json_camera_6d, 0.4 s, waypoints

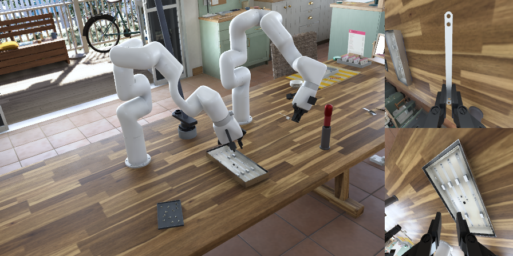R 185 71 1515, 43 69 58, -90 39 20, 27. L 517 -55 1755, -36 92 16, 77 20 60, 8. Camera 920, -8 -88 -46
{"right": {"position": [0.185, 0.071, 1.515], "rotation": [0.092, 0.611, -0.787, -0.898, 0.392, 0.199], "gripper": 0.027}, "left": {"position": [0.517, -0.055, 1.755], "rotation": [-0.525, -0.338, 0.781, 0.772, 0.198, 0.604], "gripper": 0.008}}

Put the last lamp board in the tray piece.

{"right": {"position": [0.166, 0.046, 1.507], "rotation": [0.496, 0.370, -0.785, -0.660, 0.748, -0.064], "gripper": 0.027}, "left": {"position": [0.441, -0.044, 1.687], "rotation": [-0.535, -0.332, 0.777, 0.605, 0.492, 0.627], "gripper": 0.006}}
